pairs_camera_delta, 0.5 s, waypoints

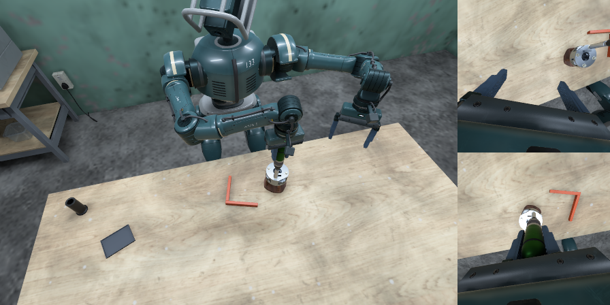R 176 9 796, 5 60 80, -98 19 -8, 34. L 414 -46 805, -5 78 63, -92 -28 28, 104. Base. Camera 907, -5 -60 -80

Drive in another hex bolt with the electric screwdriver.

R: position x=+1 y=+5 z=+6 rotation rx=+0.2 ry=+0.0 rz=+0.0 grip=-33 | L: position x=+0 y=+0 z=+0 | base forward=+0 left=+0 turn_left=+0.0
